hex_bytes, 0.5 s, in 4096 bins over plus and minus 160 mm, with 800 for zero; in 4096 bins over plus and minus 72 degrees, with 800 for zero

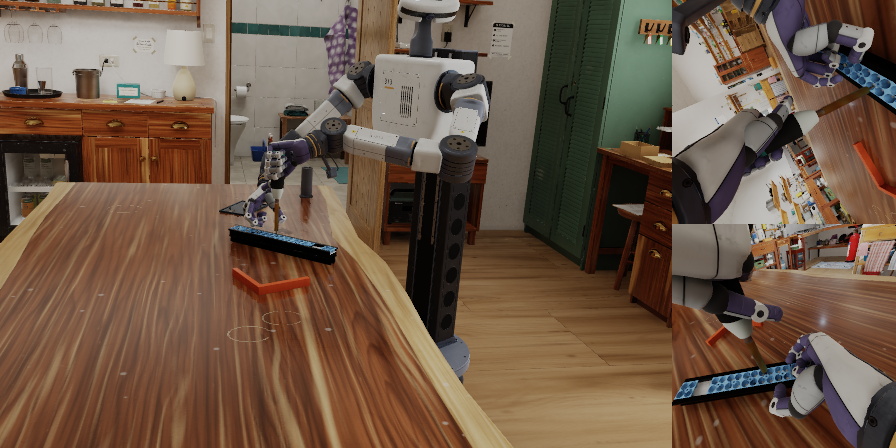R -147 518 1741, 44 70 -56, -79 0 -61, 21, tips 17 22 106, 17 72 107, 6 44 74, -10 40 66, -21 39 59. L -147 375 1665, -33 39 -86, 91 -11 -40, 0, tips 67 -95 78, 21 -32 80, 6 -27 66, -11 -25 58, -27 -27 53. Base. Camera 574, 1 28 96, 100 -5 0

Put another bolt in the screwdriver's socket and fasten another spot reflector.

800800800800800800C718008008008008008008008008008008008008008008008577F8822800800800FFF800800800800800800800800800800800800800800800800800800
